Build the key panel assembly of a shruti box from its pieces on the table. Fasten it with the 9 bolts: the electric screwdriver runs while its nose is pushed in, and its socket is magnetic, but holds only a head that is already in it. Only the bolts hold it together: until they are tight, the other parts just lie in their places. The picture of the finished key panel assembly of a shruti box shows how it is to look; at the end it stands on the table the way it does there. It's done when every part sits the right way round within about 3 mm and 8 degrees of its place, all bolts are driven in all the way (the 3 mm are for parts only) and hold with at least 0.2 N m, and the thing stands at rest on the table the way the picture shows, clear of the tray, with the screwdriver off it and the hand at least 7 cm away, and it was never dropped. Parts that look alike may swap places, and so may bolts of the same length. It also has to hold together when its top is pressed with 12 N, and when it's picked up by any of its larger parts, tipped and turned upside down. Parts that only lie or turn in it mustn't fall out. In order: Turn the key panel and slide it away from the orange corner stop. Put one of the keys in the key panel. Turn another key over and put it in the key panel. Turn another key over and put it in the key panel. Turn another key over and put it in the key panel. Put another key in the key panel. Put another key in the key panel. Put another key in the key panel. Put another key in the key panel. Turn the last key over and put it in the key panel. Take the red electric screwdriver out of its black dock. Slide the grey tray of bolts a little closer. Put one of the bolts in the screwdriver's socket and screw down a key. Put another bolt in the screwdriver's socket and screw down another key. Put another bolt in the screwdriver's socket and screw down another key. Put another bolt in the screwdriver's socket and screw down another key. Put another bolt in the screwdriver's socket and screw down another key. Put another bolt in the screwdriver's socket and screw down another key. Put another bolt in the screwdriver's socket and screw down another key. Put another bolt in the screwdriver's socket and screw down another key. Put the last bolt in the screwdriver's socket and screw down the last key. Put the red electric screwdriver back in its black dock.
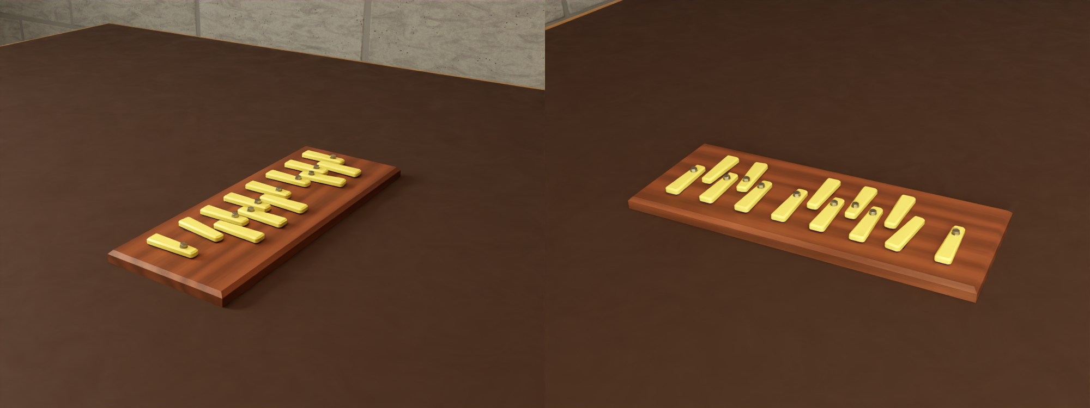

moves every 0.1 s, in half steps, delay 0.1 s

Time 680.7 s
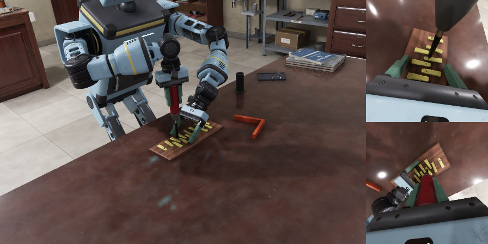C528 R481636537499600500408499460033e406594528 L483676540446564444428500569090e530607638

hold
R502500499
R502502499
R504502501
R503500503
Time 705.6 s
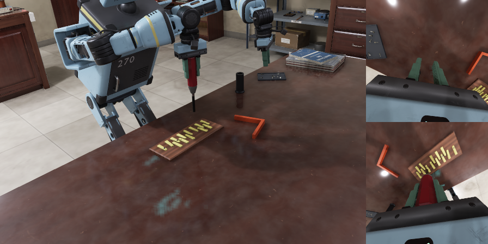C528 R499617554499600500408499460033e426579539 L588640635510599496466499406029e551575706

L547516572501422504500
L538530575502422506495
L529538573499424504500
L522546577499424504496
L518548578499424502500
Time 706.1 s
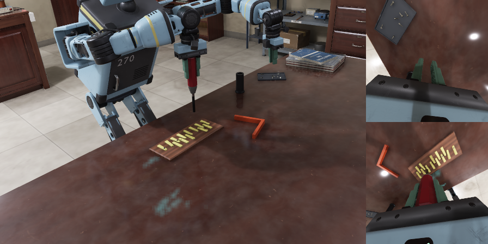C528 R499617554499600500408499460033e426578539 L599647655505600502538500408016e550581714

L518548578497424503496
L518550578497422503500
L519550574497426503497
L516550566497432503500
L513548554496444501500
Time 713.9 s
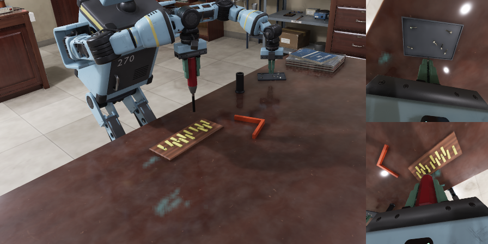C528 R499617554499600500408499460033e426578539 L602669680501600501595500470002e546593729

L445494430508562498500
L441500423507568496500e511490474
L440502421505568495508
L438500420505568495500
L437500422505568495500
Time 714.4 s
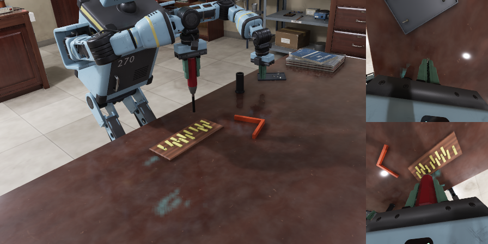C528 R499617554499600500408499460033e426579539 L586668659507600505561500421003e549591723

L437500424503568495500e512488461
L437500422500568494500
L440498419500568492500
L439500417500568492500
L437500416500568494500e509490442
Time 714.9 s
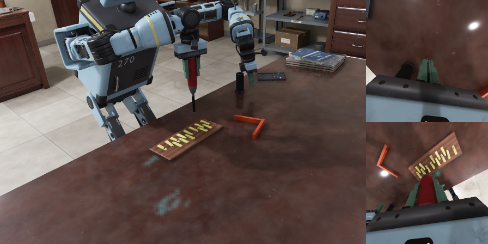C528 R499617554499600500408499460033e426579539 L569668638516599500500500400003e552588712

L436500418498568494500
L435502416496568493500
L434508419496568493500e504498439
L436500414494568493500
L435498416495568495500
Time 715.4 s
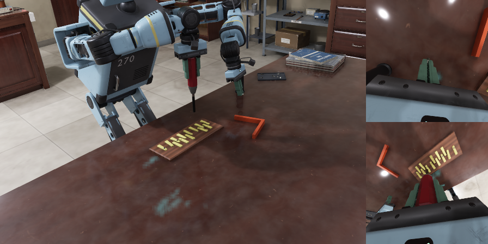C528 R499618554499600500408499460033e426579539 L552669615519597486439500421003e553587695

L434496415493568496500e495498437
Re498496501 L434502419493568496500
L432498421493568498500
L434496421491568498500e488502443
L434498421489568499500
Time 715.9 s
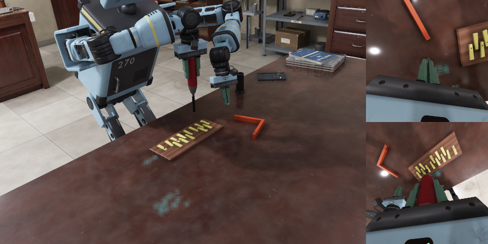C528 R499617554499600500408499460033e426579539 L533669592508595471403500474003e552588678

L435498423488564501500
L438500428482560503500
L446494434469554507500e496528487
L456494448458546512500
L464492460451538518500
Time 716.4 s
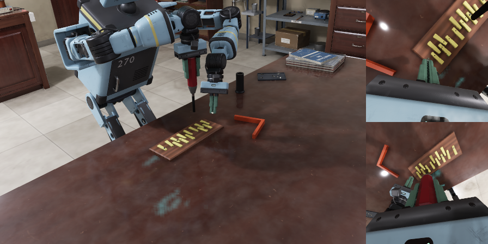C528 R499617554499600500408499460033e426578539 L517667572484587454405499531003e549592666

L471494471450530522500
L476490475453524524500e502594545
L481490478457520525500
L483492482461520525500
L480490481461520525500
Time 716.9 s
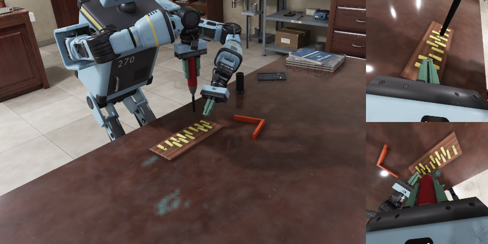C528 R499617554499600500408499460033e426578539 L509665564455556430416499554003e549613675

L478490481461522530500
L477488484461522532500
L474488480465520531500
L468488476472516525500
L468492476482510516500
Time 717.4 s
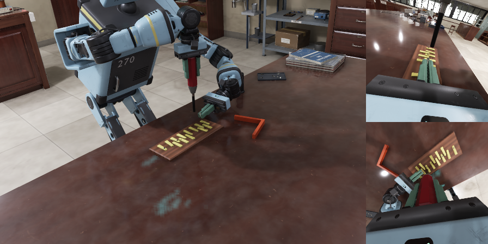C528 R499617554499600500408499460033e426578539 L503662559431515429428499570003e536642675

L473494478492504508500
L481496485
L489500489
hold
hold
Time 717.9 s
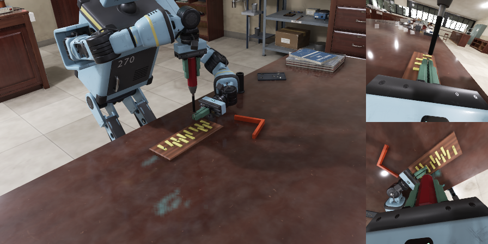C528 R499617554499600500408499460033e426578539 L498661554428507431431500572003e530647668

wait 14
R500498500
R499502498
R499508498
R499512498
R500514500 L498498501
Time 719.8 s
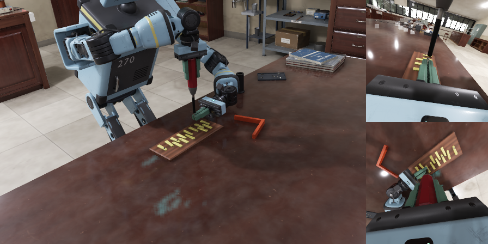C528 R499618554499600500408499460033e426579539 L498661554428507431431500572003e530647668

R500514500
R498514501
R500516500 L500494500498502501500
R500514500
R500512500
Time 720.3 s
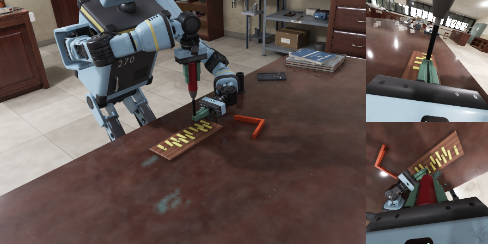C528 R499622554499600500408499460033e425580539 L498662554428508431431500572003e530646668

R501508502
R501502502
R501498502
R500496500
R500496500
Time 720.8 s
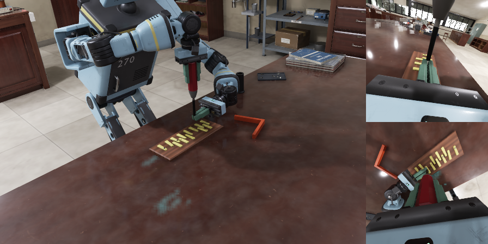C528 R499621554499600500408499460033e426580539 L498661554428508431431500572003e530646668

hold
hold
hold
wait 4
L500500500500500500514
R500500500
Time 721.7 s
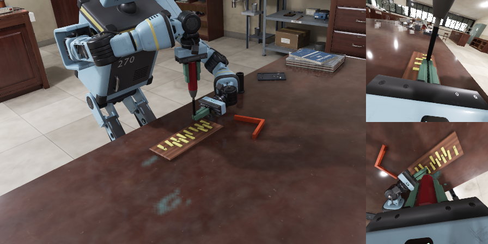C528 R499621554499600500408499460033e426580539 L498661554428508431431500572003e530646668

L502498499500500500511
R499496498 L503504503500500500500
R495496495 L505506505500500500513
R486500485 L507506509
R474504474 L504508507503500497517
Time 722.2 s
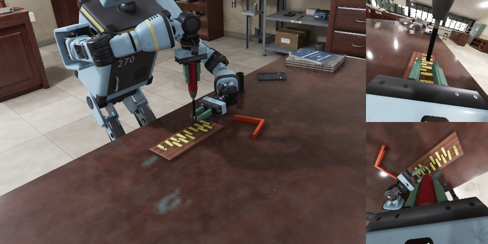C528 R499621553499600500408499460033e425580538 L498661554428507431431500572034e530646668

R463508463 L498514501509498489500
R454512455 L491518490516498483518
R452516455 L477522477524500475500
R458518460 L466526468531500469515
R469520469 L461526465536498465500
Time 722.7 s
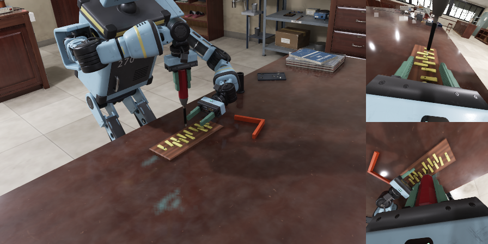C528 R489625543499600500408499460033e414583532 L496665553430524433431500572066e534641666

R480522481 L462526467536496465509
R490522493 L469524471529496469500
R496520499 L479524479522498475500
R500514500 L488520487515500486500
R502506499 L494516493507500494500
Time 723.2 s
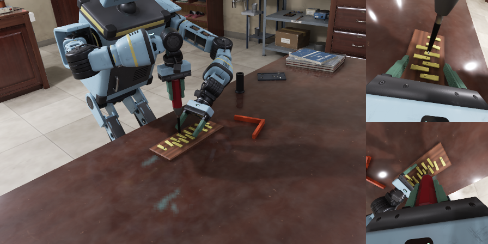C528 R484631538499600500408499460033e408587529 L487672544444560444429500571088e535622649

L498514499
R501498502 L498514501499500498505
L498510501
L498506501500500500497
hold
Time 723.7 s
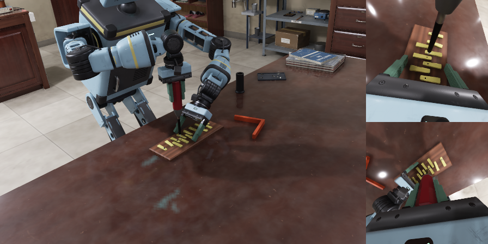C528 R484633538499600500408499460033e408588529 L486676543446564445429500570093e533621646

hold
hold
hold
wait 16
R500502500
R502506501
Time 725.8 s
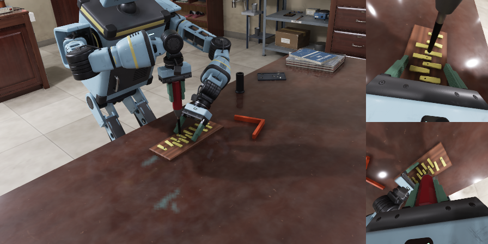C528 R484633538499600500408499460033e408588529 L486676543445563445429500570090e533622646

R503508503
R505508505
R504506505
R502504501
R500502500
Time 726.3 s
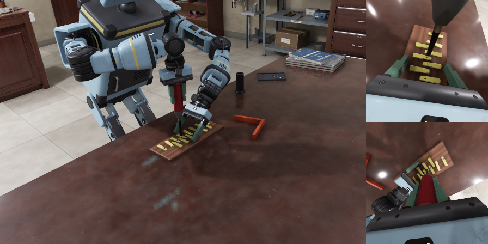C528 R485635539499600500408499460033e409589529 L486676543445563445429500570090e533622646

R500502500
R500502500
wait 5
R500500500
hold
hold
hold
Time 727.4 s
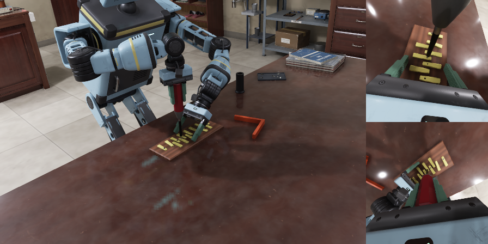C528 R485635540499600500408499460033e409589529 L486676543445563445429500570090e533622646

hold
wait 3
Re504538501
hold
hold
hold
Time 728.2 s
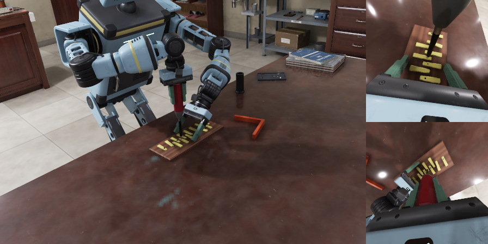C528 R485635540499600500408499460033e410594529 L486676543445563445429500570090e533622646

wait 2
R501500498
hold
R501500498
R501500498
hold
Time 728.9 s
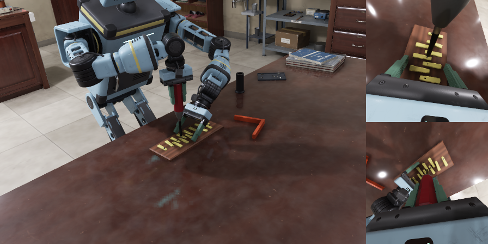C528 R485635539499600500408499460033e410594529 L486676543445563445429500570090e533622646

R501498498
R500498500
R501498502
R499500502
R499500502
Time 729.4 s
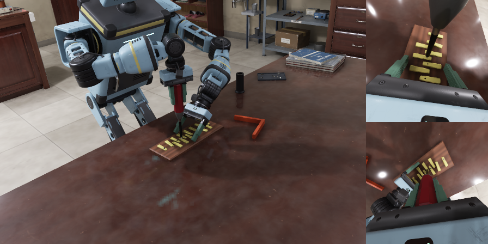C528 R485636539499600500408499460033e410594529 L486676543445563445429500570090e533622646

R501502502
R500502500
hold
R500500500
R500502500
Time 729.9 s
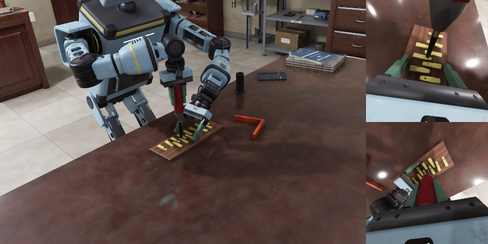C528 R485637539499600500408499460033e410594529 L486676543445563445429500570090e533622646

hold
R500500500
R500502500
hold
hold
R500500500
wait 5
Re505528503
hold
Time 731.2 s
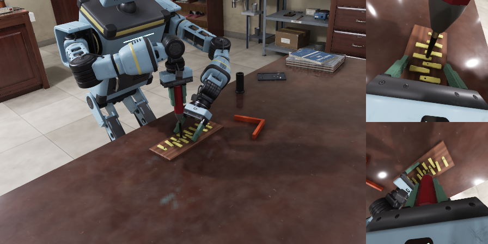C528 R485637539499600500408499460033e410595529 L486676543445563445429500570090e533622646

hold
hold
hold
hold
R502500501
hold
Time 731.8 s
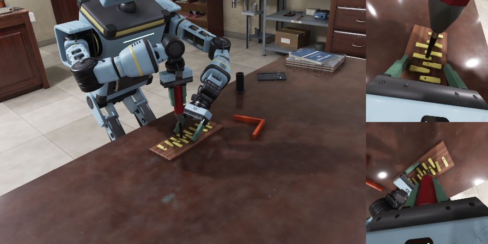C528 R485637539499600499408499460033e410598530 L486676543445563445429500570090e533622646

R502500501
R503500503
R501500504
R499500502
R496500501
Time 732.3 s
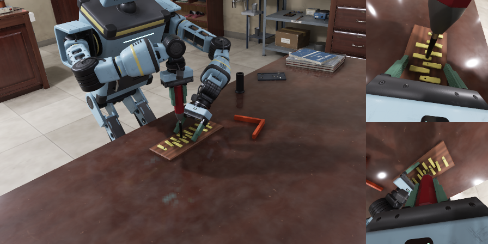C528 R485637540499600499408498460033e411598530 L486676543445563445429500570090e533622646

hold
R498500499
hold
R499500498
R501500498
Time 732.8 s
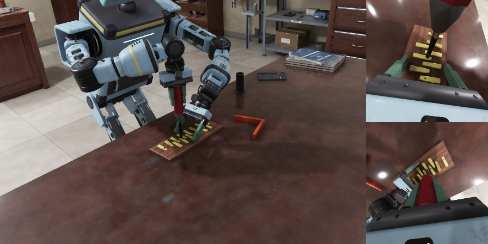C528 R484637540499600499408499460033e410598529 L486676543445563445429500570090e533622646

hold
R502500499
hold
R501498502
hold
